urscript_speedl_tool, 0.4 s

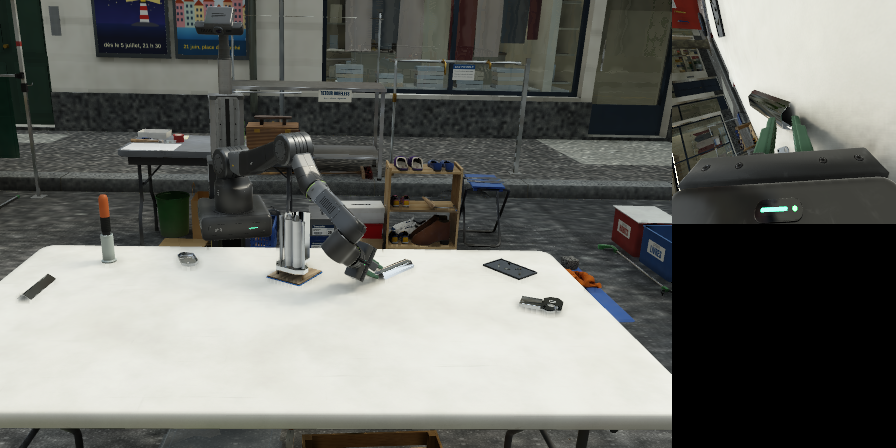R 143 731 1780, 56 57 60, -39 82 -42, 22. Base. Camera 1518, 1 31 95, 100 -2 0

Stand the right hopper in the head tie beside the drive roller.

speedl(in_tool([-0.001, 0.009, 0.006, 0.00, 0.00, 0.00]), a=5)
rq_move(205)
set_base([0.000, 0.000, 0.000])
